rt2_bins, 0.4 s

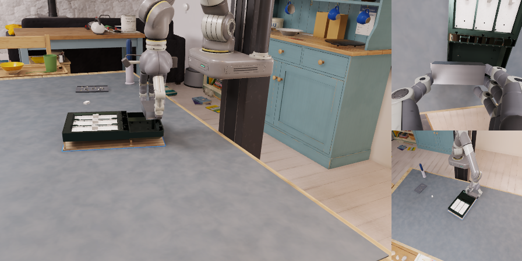R 455 357 128, 0 1 -100, -17 -99 -1, 106, tips 0 -62 176, 30 65 178, 0 67 178, -30 54 179. Base. Camera 809 1403 490, -40 -84 -37, -91 41 5

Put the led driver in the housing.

0 146 80 111 128 129 122 103 128 128 128 128 128 128 128 128 128 128 128 128 128 128 128
